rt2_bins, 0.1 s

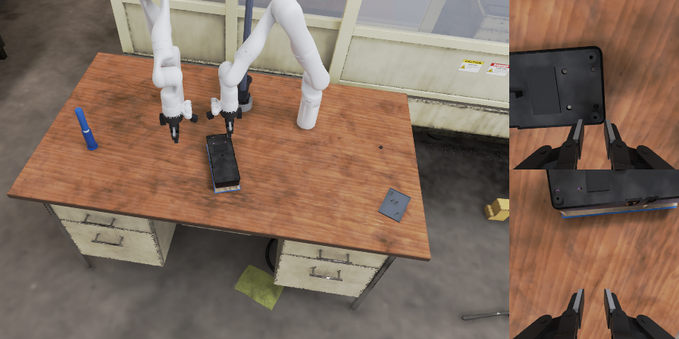R 401 -220 912, 0 0 -100, 97 25 0, 26. L 280 -17 862, 0 0 -100, -96 -27 -1, 26. Camera 1488 197 2151, -62 -4 -79, -14 99 5

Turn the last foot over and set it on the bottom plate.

0 128 128 128 128 128 128 177 130 142 132 128 128 135 176
